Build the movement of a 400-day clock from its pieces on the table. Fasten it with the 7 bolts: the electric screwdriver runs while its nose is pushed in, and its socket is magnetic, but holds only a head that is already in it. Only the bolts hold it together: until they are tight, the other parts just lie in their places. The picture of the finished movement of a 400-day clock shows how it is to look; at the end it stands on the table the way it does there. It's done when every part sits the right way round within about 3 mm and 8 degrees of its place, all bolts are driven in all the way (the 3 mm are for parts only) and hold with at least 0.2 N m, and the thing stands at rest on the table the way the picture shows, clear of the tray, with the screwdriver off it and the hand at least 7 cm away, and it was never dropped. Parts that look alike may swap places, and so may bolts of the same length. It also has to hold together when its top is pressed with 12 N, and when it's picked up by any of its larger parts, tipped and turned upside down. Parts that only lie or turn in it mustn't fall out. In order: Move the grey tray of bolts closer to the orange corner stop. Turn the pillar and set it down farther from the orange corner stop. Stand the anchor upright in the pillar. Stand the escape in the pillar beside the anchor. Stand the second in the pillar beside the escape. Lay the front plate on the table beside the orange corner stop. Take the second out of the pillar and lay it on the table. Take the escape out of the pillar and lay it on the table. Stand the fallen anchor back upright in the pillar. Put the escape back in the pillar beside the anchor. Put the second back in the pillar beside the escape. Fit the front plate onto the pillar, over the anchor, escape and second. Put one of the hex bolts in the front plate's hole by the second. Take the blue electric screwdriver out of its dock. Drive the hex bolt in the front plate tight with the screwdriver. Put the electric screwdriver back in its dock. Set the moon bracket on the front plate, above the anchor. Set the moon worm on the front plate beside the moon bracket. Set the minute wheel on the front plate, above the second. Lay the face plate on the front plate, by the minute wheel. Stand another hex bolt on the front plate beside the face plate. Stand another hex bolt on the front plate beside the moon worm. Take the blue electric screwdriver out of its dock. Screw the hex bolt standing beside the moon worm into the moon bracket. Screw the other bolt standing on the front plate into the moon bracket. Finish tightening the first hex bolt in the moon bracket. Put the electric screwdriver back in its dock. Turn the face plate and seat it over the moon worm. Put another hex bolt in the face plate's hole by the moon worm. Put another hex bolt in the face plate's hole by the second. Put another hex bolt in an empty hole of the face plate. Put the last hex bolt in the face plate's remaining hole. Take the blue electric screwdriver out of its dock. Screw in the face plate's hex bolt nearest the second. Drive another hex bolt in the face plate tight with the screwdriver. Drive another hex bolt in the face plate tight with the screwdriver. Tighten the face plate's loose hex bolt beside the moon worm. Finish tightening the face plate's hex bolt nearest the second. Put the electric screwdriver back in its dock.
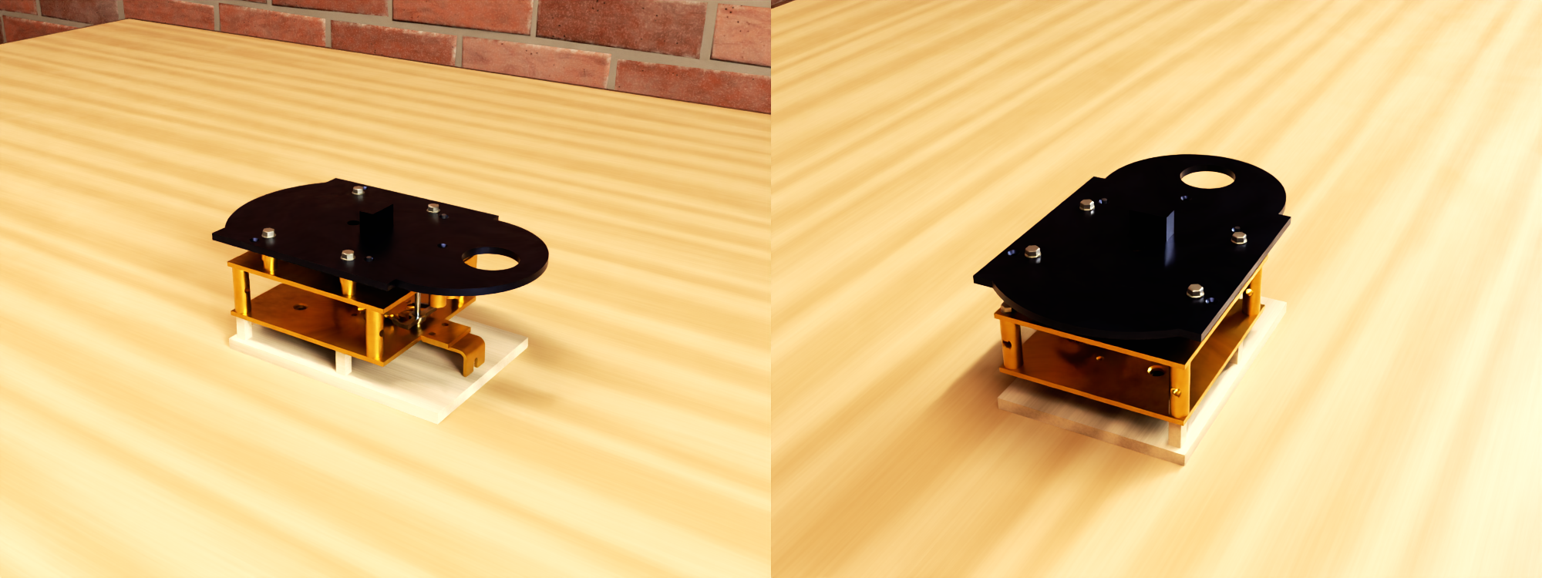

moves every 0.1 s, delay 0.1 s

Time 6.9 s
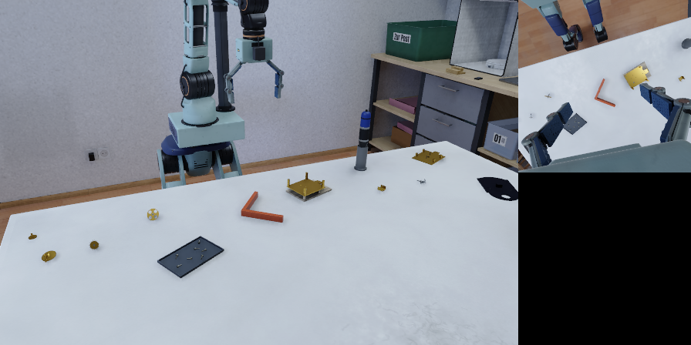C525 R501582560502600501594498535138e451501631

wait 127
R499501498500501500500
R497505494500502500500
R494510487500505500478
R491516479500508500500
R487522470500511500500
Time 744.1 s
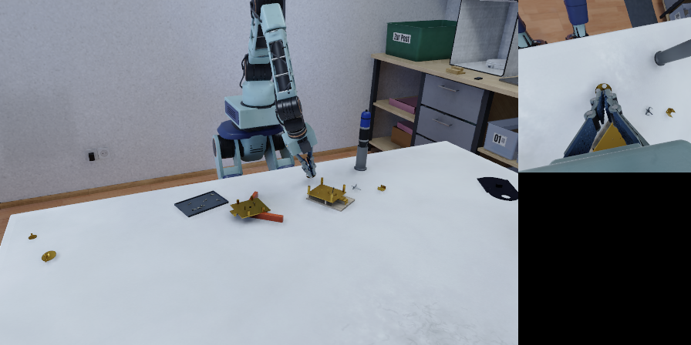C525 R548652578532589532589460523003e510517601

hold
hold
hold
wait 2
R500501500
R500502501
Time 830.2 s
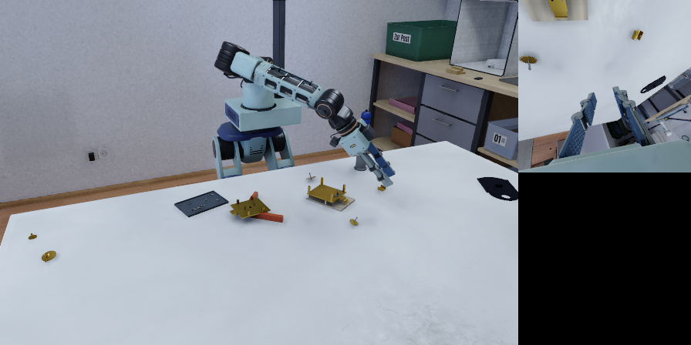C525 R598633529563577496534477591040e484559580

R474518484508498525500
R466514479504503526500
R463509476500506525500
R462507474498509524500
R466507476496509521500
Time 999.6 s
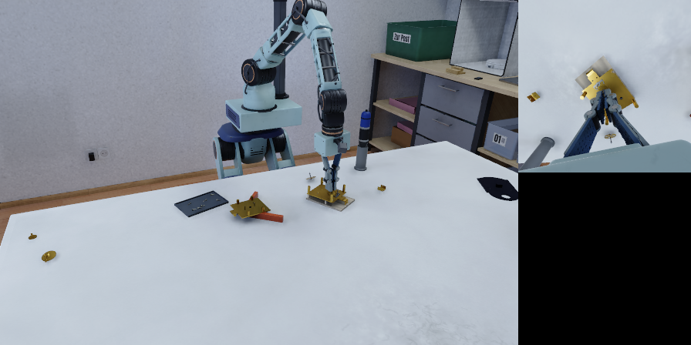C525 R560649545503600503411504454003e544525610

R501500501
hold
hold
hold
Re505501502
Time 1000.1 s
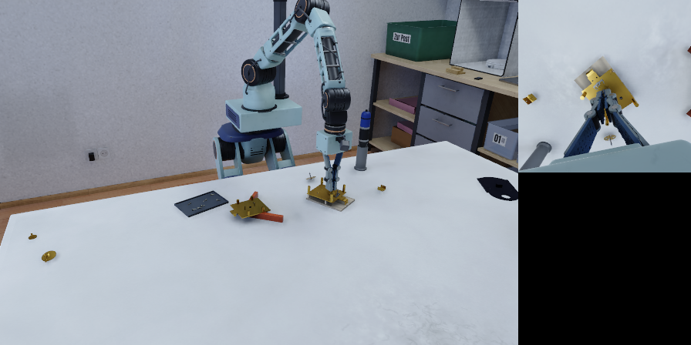C525 R560649545499600500411499454003e547524613

hold
hold
hold
hold
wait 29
R499501499502500498500
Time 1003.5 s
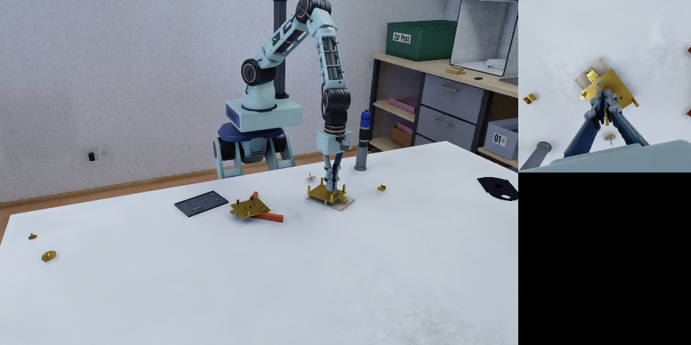C525 R560649545499600500411499454003e548524613

R499501499504500497500
R498501498506500496500
R499501498506500495500
R499501498505500495500
R499501499504500497500
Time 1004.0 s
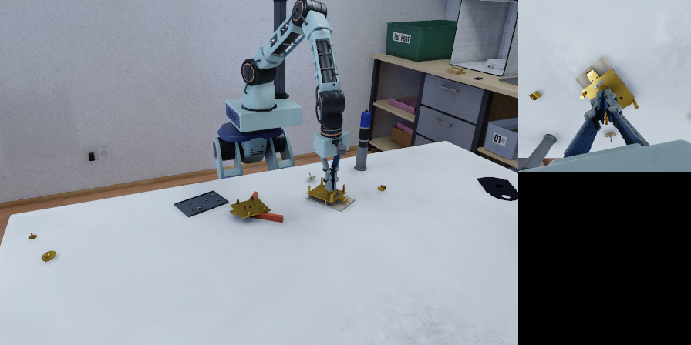C525 R560649544506600508411508455003e544526608

R500501499502500499500
hold
R500501500
hold
hold
R500501500500500500514
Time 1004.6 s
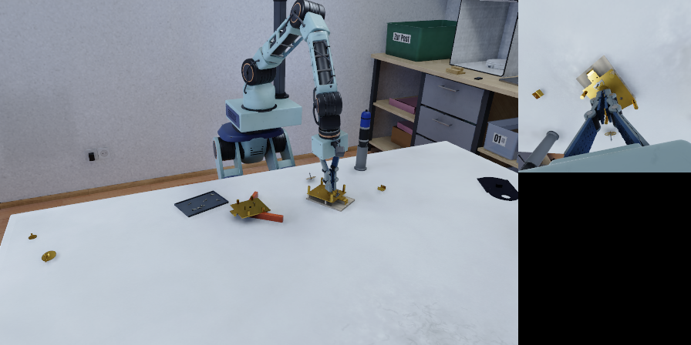C525 R559649544508599511412513455003e542527606

R500501500500500500503
hold
hold
R500499500500500500507
hold
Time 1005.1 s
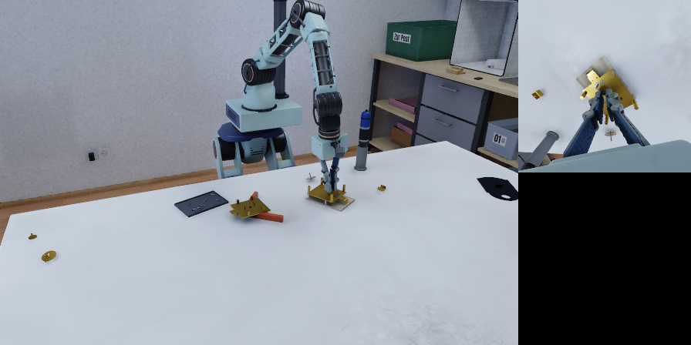C525 R559649544509599511412513455008e542527606

hold
hold
hold
R500498500
R500494500
R499489500
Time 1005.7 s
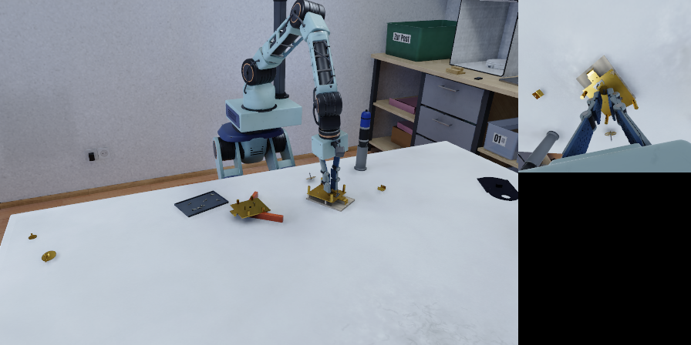C525 R559649544509599511412513455015e542527606

R499485500
R500484500
R501485500
R500487500
R500492500
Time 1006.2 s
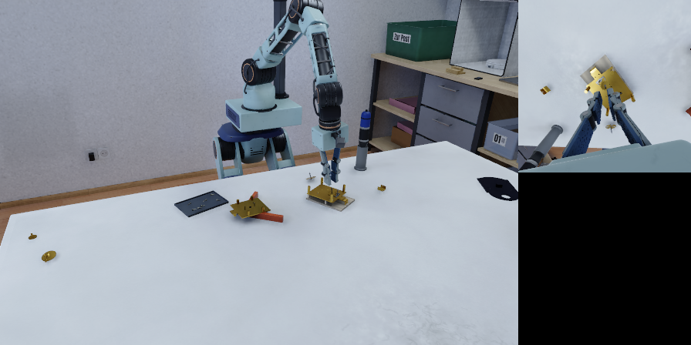C525 R559641544509599511412513455015e541524609

hold
R500499500
hold
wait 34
R499499502
R497497506501501499500
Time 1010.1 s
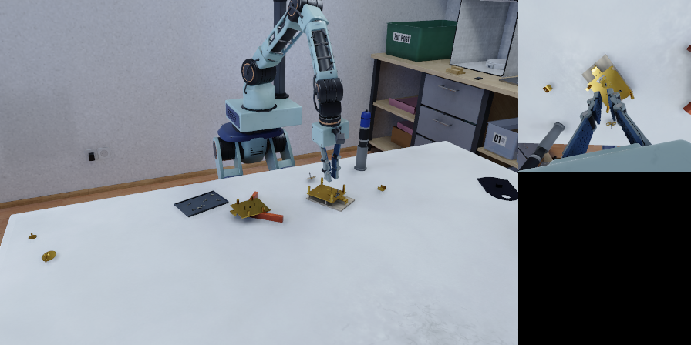C525 R559639544509599511412513455015e541523609

R493494512503502498500
R488493520505503497500
R483493528506503495500
R480495536508504494500
R478499540510505494500
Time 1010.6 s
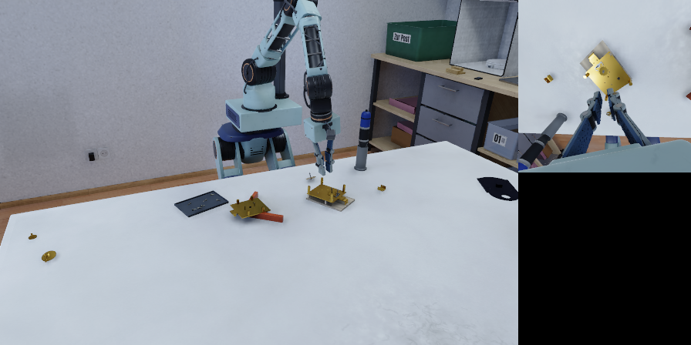C525 R554636553514598517411520459015e536517612

R479506539510505495500
R481512535509504496500
R485518529507503496500
R491521522505502497500
R497521514503501499500
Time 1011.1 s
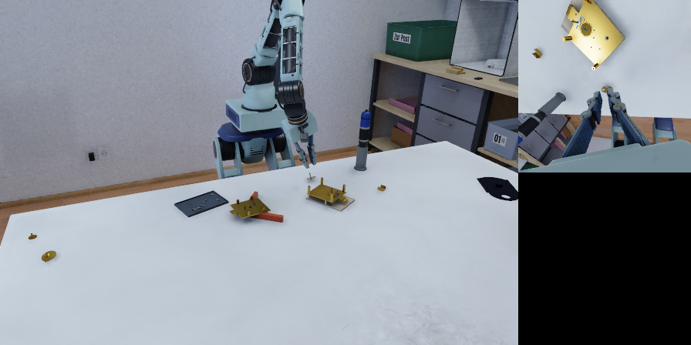C525 R544640571524593529410533470015e527514612

R500517508
R501511504
R501506502
hold
hold
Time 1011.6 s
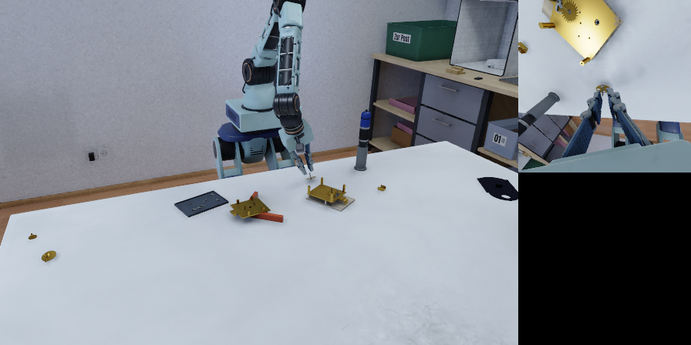C525 R543649576526591532410535473015e528517609

hold
hold
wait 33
R500500500500498499500
R500498501499495498500
R500495501496489497500
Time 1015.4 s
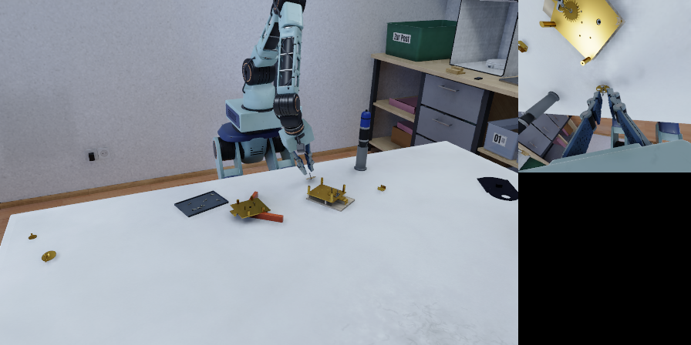C525 R543649576526591532411536472015e528517609

R500491502494481495500
R500490502492475493521
R500489502490470492500
R501488503490467492500
R501488503490466491500
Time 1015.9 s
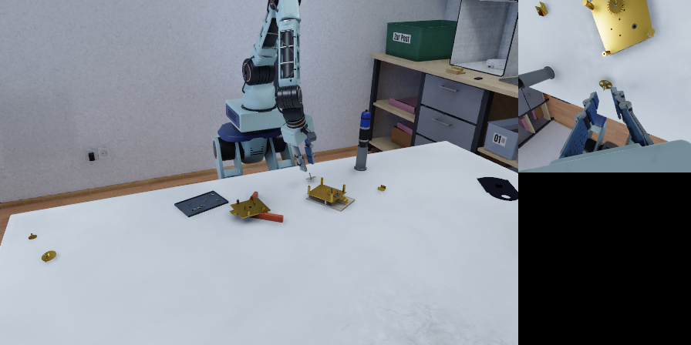C525 R543643577523593530438538432037e525513612

R500490503491467491500
R500491502491466492500
R501491502491465492500
R501492503491466492500
R500492502492466492500
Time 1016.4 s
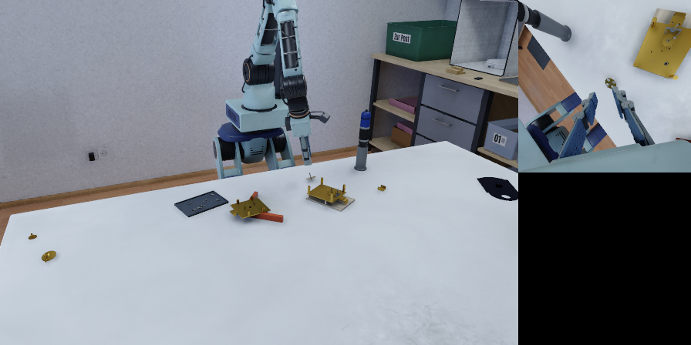C525 R545638579520594527492529405036e521508618

R500492502493466492500
R500493502492466492500
R500494503492466493500
R500493503493465493500
R501494501493465493500
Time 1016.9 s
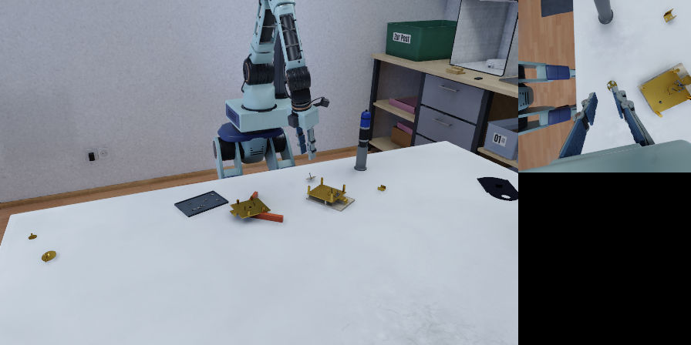C525 R545634581517596524561509421036e517505622

R500494501493465493500
R501494502494466493500
R501495502494465494500
R500496502494465494500
R500495502494465494500
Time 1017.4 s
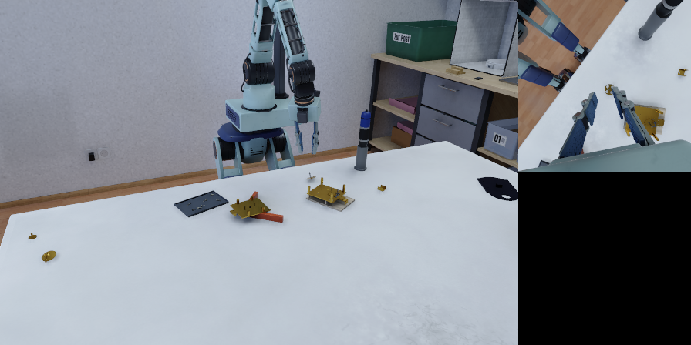C525 R546630583513597522597492476036e514503625

R500495502494464494500
R500496502495464494500
R501497502495465495500
R501497502495464495500
R501497502495464495500
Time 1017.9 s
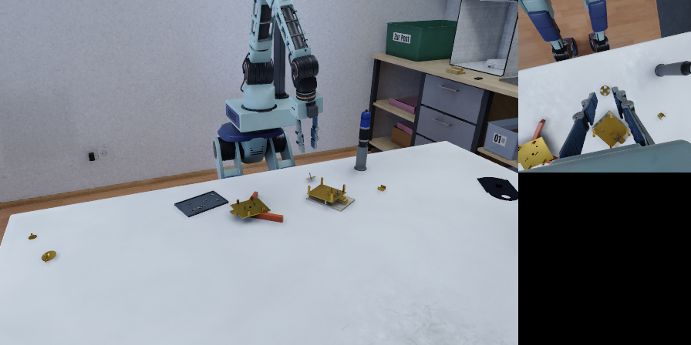C525 R545628585510598520589483543036e511501628

R501498502495464495500
R501498502496464496500
R501498502496465496500
R501498501496465496500
R501499501496464496500
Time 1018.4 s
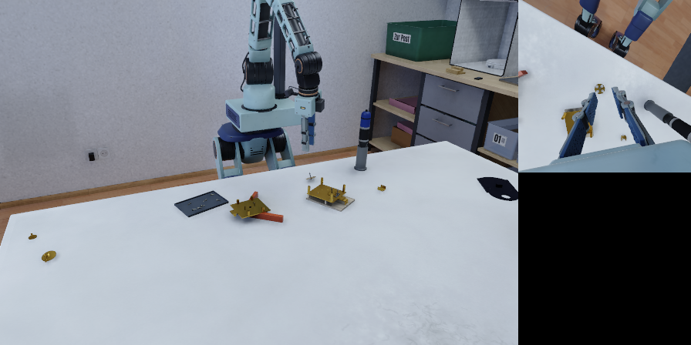C525 R545627586506598516540483590036e509500630

R501500501496464497500
R501500502496464497500
R501500502497464497500
R501501501497465497500
R501501501497464497500
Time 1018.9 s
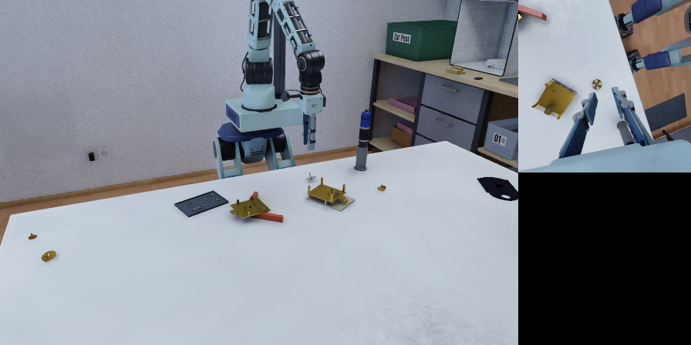C525 R545627586502599512473489596036e508499632

R501501501496463498500
R501502502496464498500
R502502502497464498500
R502502501497464499500
R501504501497463499500
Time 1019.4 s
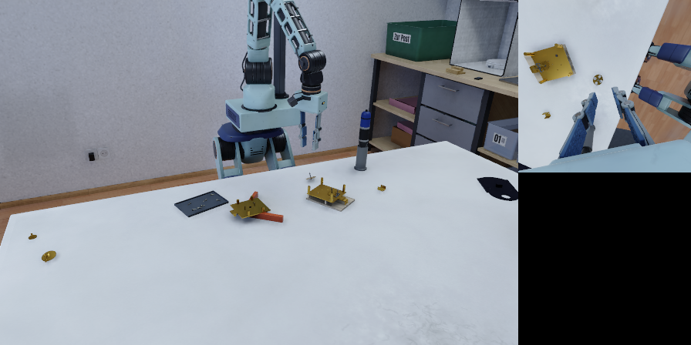C525 R545628586500600506418496557036e506499632

R501505501497464499500
R501505501497466500500
R502505502498470500500
R501505501499476500500
R500503501499485500500
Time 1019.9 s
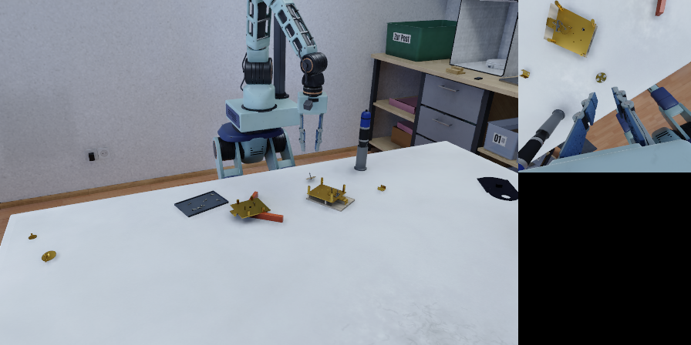C525 R546631586498600501400498497036e505499631

R500502500499492500500
hold
hold
R500499500500500500500
hold
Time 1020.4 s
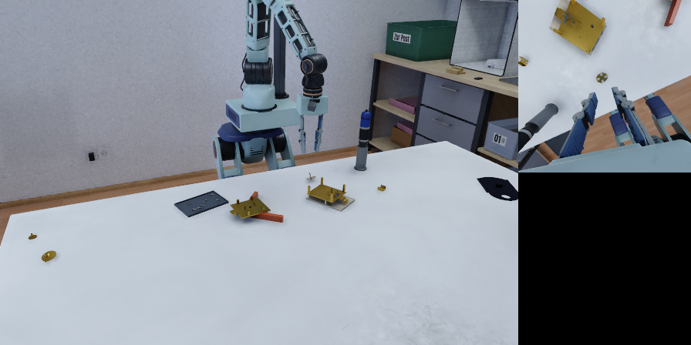C525 R546631586498600500401498486036e504499630

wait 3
R499500499 B500501500
R498500499 B500502500
R497500499 B500503500
R496500499 B500504500
R496500498 B500505500
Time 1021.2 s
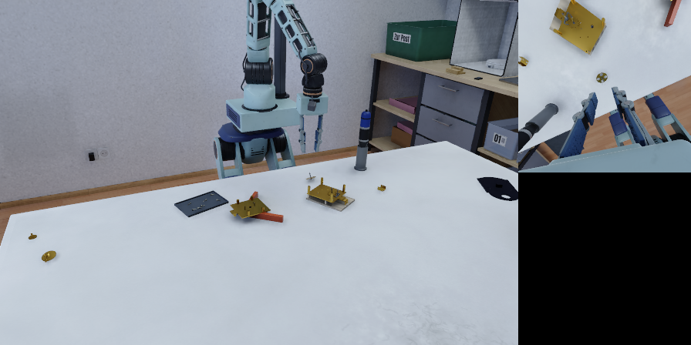C525 R546631586498600500401498486036e504499631

R496500498 B500505500
R494500498 B500506500
R493500498 B500507500
R493500497 B500507500
R493501497 B500508501
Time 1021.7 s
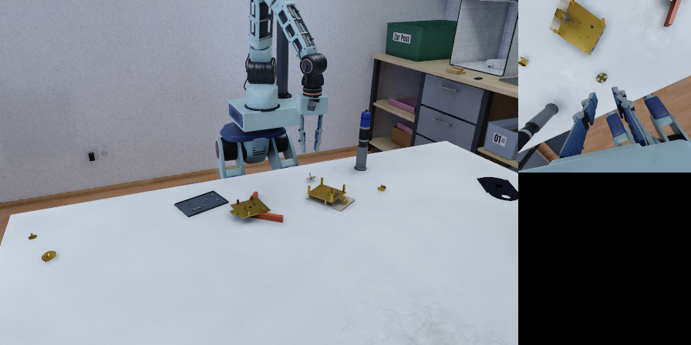C525 R546631586498600500401498486036e506499632

R492501497 B500509501
R491500497 B500509500
R490499496 B500510500
R489500496 B499511500
R489500496 B499511500
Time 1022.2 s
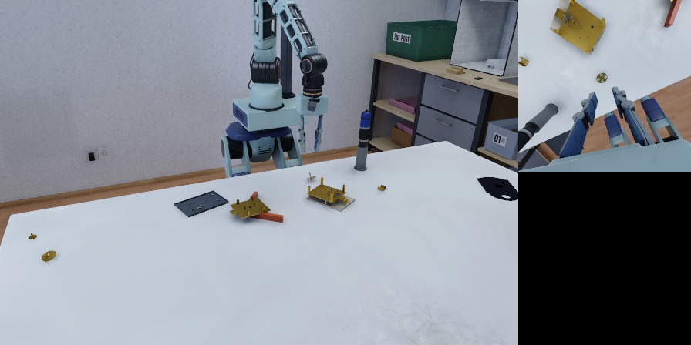C525 R546631586498600500401498486036e509499634

R489500496 B500512500
R488500495 B500512500
R488501495 B500513501
R486500495 B500513501
R486500495 B500514500
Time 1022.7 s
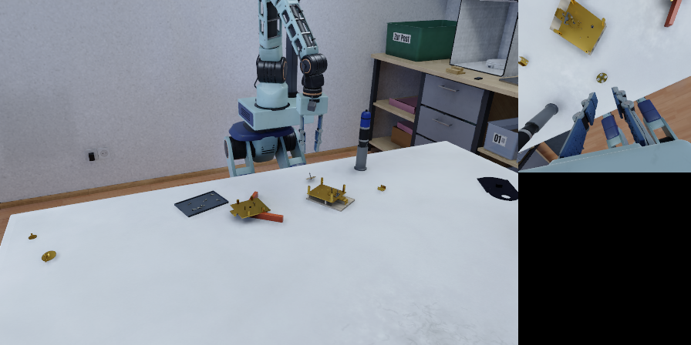C525 R546631586498600500401498486036e513499637

R486500495 B500515500
R486500495 B500515500
R486500494 B500516500
R485500494 B499516500
R485500494 B499516501
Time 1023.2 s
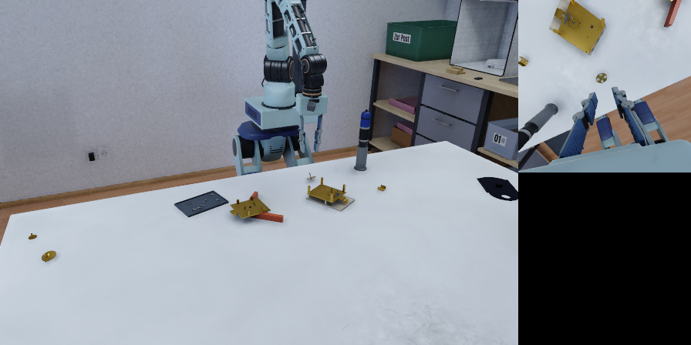C525 R546631586498600500401498486036e518499640

R484500494 B500516501
R484500493 B500516500
R484500493 B500517500
R483499494 B500517501
R484500494 B500517501
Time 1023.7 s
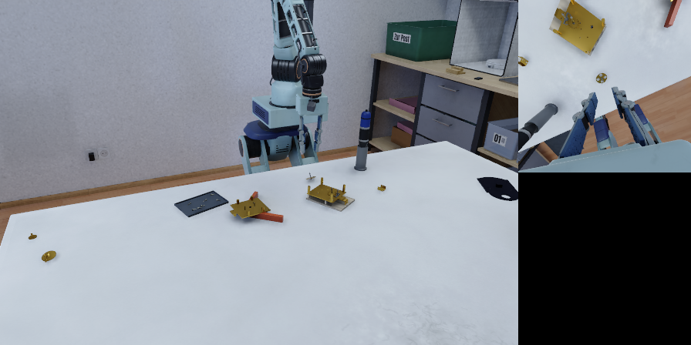C525 R546631586499600500401498486036e523499643

R484500494 B500517500
R483500493500501500500 B499518500
R483500493 B499518500
R483500494 B500518501
R483500494 B500517501
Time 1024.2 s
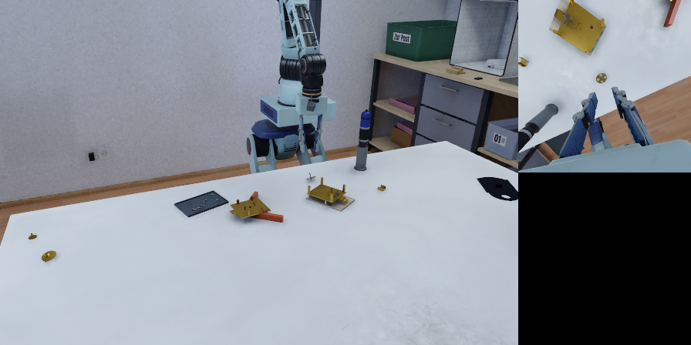C525 R546631586499600500401499486036e528500646

R484500494 B500517500
R483500494e488504498 B500517500
R483500493 B500518500
R484500493e485505498 B500517500
R484500494 B499517501
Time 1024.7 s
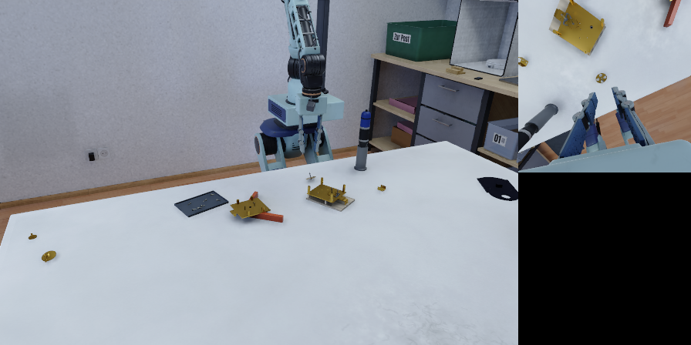C525 R545631586499600500401499486036e532502648

R484500494e484505499 B499516501
R486500494 B500516500
R484500494e485505499 B500516500
R485500494e483506499 B500516500
R485500495 B500515501
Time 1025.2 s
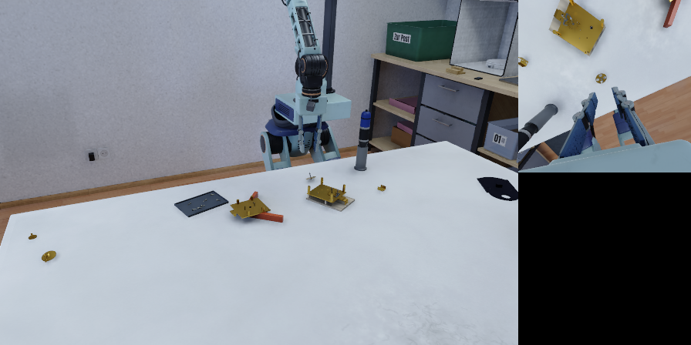C525 R546631586499600500401499486036e532504651

R486500494e486506499 B500515501
R486500494 B500515500
R486500495e486506500 B500514500
R488500495 B500513500
R487501495e487506500 B499513500
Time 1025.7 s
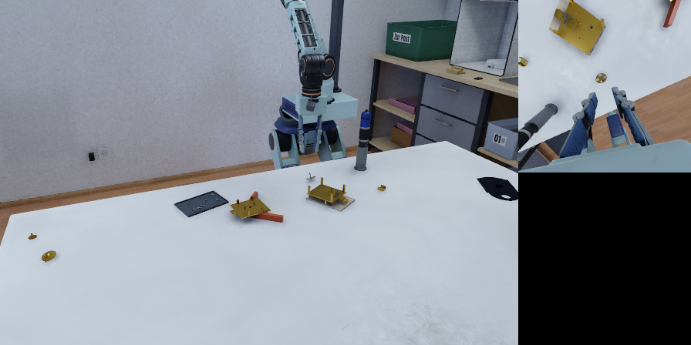C525 R546631586499600500401499486036e532508654

R488500495e486507500 B499513500
R488500496 B500512501
R489500496e489506501 B500512501
R490500496 B500511500
R490500496e489506500 B500510500
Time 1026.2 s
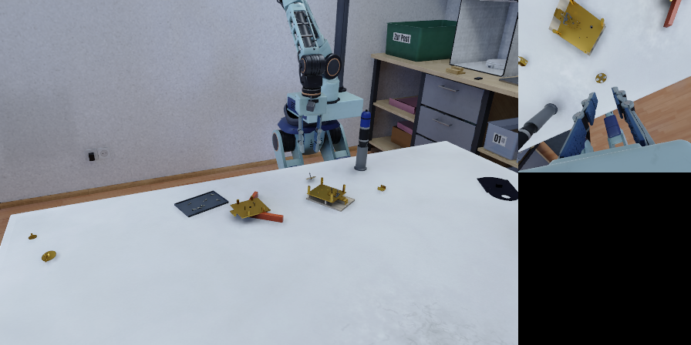C525 R545631586499600500401499486036e532511656

R490500496 B500510500
R491500497e490506500 B500510500
R492500497 B500508500
R493501497e492506500 B500507500
R494501497 B500507500
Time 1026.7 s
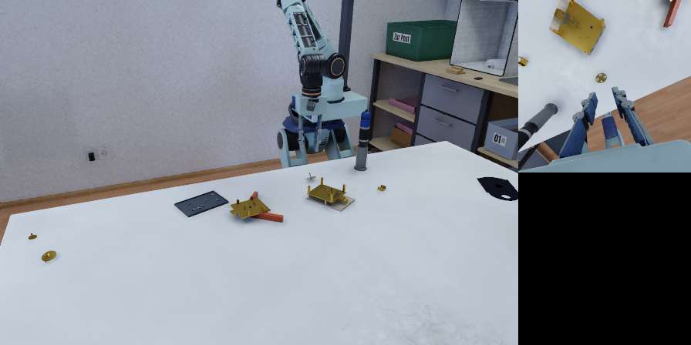C525 R545631586499600500401499486036e531514658

R494500498e494504501 B500507500
R495499498 B500506501
R496500498 B500504501
R496500498e495503500 B500504500
R497500499
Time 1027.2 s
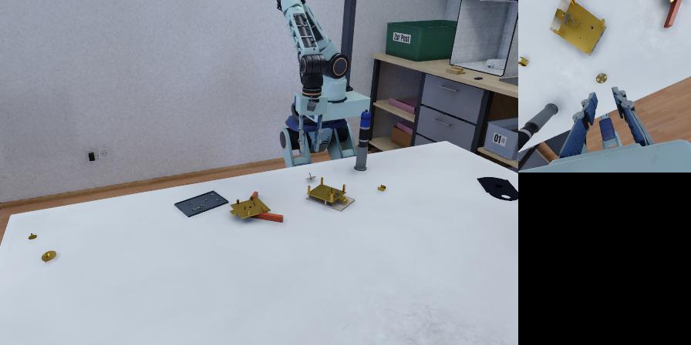C525 R546631586499600500401499486036e532516660

R498500500 B500502500
R498500499 B500502500
hold
R500500500
hold
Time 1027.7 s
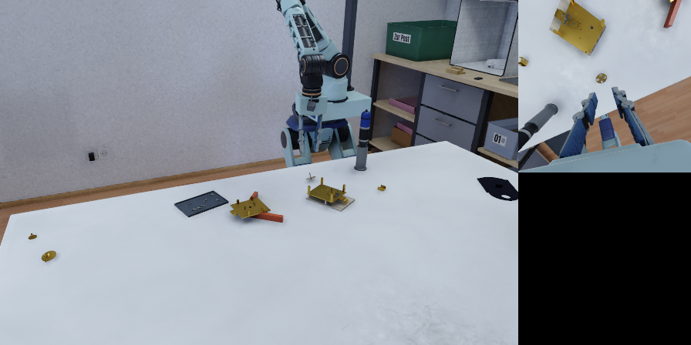C525 R546631586499600500401499486036e532517660

hold
hold
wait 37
R500500500500502500500
R500501500499506499500e493504503
R499501500498512498479
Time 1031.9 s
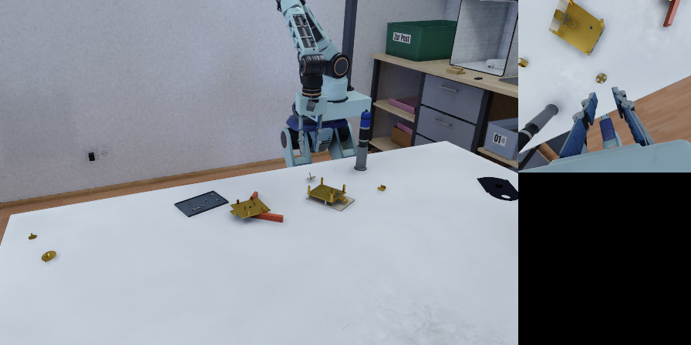C525 R546631586499600500401499488036e532517660

R499502501498520497500e497499506
R500503501497528497500
R499504501497532495500
R498504501497534494500
R498504501497536493500
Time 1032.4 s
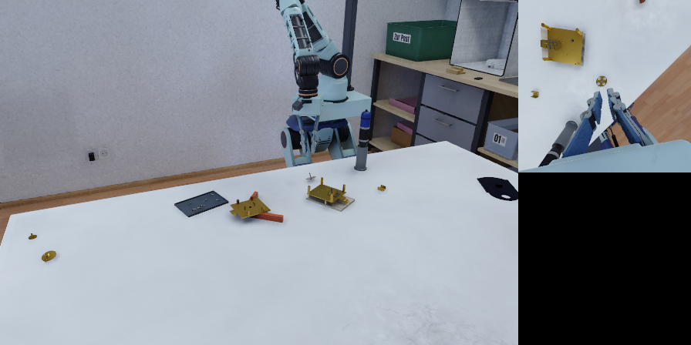C525 R545633587504600494406506534015e531515663

R499504501498536493500
R499504502498535492500
R499504501498535491500
R498504501499535491500
R499504500500535490500
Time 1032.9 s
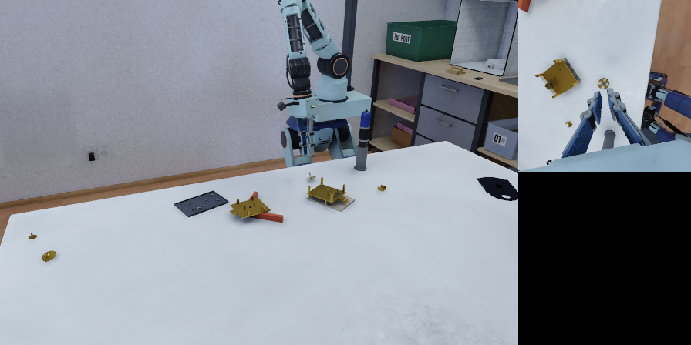C525 R544635589512598485450519585015e534512667

R500504501501535489500
R499504502501535488500
R499504501501534488500
R498504501502534487500
R498504501503533487500
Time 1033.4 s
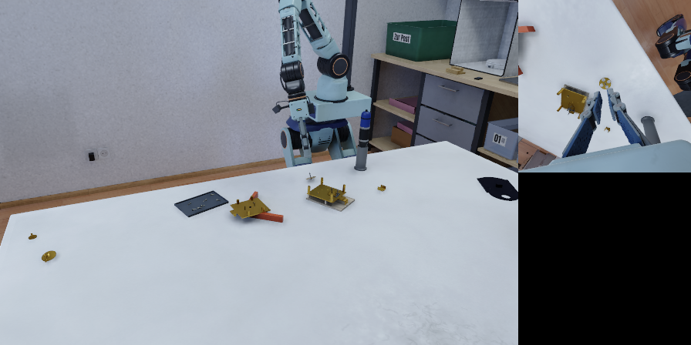C525 R544638590520595476517521596015e534511669

R499505501503533486500
R500505500503532486500
R499507500503528487500
R500511499503523488500
R502514497502517491500
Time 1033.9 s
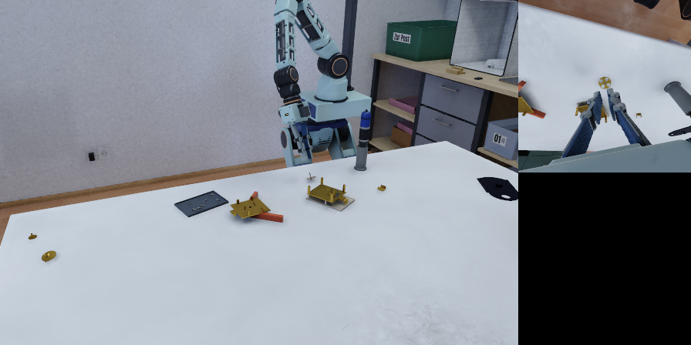C525 R544641590527591468571504570015e531512670

R504516496501510495500
R504515496
R502511497500501500500
R501506498
hold
